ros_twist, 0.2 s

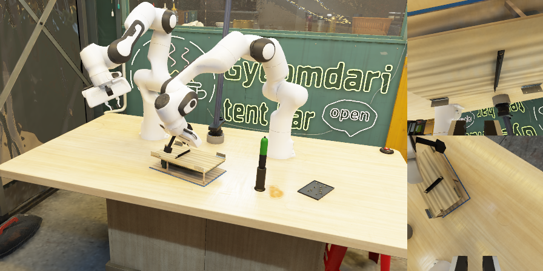R 476 -354 289, 0 44 -90, 62 -71 -34, 16. L 446 -18 151, -57 17 -80, -41 -91 10, 19. Camera 1814 462 717, -90 -27 -34, -29 96 3

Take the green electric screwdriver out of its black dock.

right_twist: {linear: {x: 0.000, y: 0.000, z: 0.000}, angular: {x: 0.00, y: 0.00, z: 0.00}}
right_gripper: {position: 0.016}
left_twist: {linear: {x: 0.041, y: 0.153, z: 0.128}, angular: {x: -0.40, y: -0.13, z: -0.56}}
left_gripper: {position: 0.015}
